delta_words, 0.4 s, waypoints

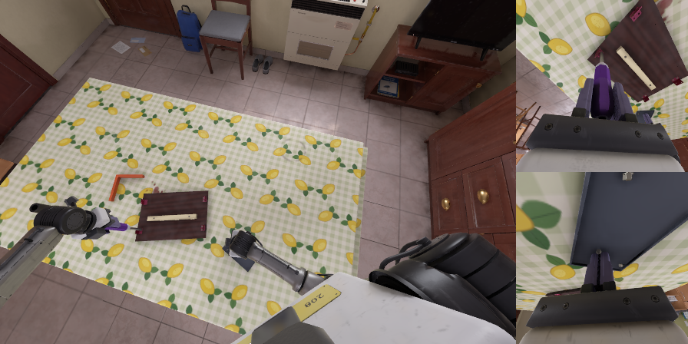R -104 857 3, -29 96 3, -11 0 -99, 2. L -523 676 60, -1 100 1, 81 0 59, 29. Base. Camera 877, 0 93 36, 100 0 0

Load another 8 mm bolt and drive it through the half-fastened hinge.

R right 1 down 2 near 1 close 2 L right 1 down 4 near 1 cw 1 close 29 B500500500
